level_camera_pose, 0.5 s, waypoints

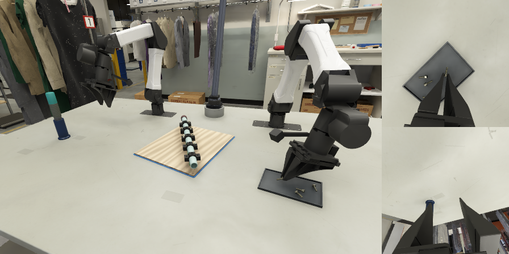R -383 254 859, -26 91 -32, 77 0 -63, 61. L 237 353 448, -28 96 -3, -9 0 100, 8. Camera 381, -2 41 91, 100 4 0
R404564465474591468577500437061 L559588362472596497491500600008

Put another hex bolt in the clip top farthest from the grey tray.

R404564465474591468578500437061 L542581368471594484532525591000
